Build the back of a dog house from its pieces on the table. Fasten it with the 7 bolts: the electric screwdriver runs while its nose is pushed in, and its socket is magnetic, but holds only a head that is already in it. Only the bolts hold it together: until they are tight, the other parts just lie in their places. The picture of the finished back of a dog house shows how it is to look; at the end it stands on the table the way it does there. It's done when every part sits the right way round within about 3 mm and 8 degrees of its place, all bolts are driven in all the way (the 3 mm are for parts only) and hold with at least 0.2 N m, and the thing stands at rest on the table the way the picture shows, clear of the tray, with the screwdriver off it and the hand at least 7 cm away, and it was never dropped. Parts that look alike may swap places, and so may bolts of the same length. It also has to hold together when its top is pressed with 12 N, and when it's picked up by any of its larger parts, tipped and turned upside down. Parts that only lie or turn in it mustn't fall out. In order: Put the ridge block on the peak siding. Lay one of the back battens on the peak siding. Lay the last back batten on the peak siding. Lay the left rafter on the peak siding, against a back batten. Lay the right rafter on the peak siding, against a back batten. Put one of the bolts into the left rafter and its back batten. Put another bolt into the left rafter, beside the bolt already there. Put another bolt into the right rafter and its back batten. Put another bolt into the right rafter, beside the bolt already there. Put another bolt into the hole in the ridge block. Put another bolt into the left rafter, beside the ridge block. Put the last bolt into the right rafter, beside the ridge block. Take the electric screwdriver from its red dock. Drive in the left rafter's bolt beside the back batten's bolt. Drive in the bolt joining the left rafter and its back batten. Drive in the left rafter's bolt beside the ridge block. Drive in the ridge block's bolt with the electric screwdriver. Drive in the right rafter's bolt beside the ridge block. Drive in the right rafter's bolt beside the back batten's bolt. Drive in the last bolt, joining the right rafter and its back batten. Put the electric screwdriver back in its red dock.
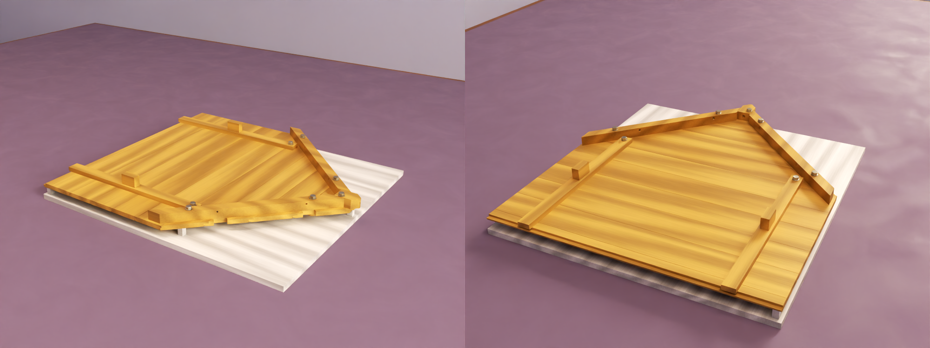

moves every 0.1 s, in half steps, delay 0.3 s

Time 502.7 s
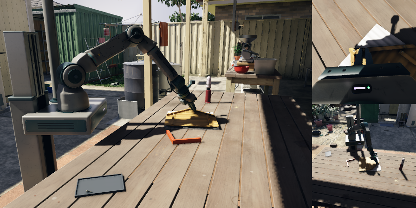C515 R556603611545581538563502422020e468494582

hold
hold
hold
hold
hold
hold
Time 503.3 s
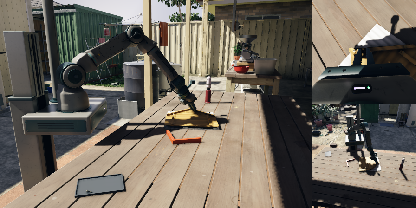C515 R556603611545581538563502422013e468494583

hold
hold
hold
hold
hold
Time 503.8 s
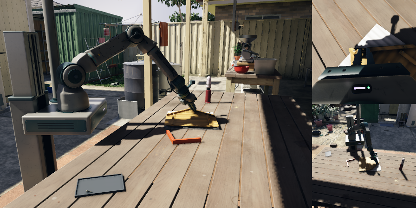C515 R556603611545581538563502422013e468494583

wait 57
R500494500500500500507e494498506
R500482500
R500468496502504502500
R505456480504510504500
R507458461509520507500
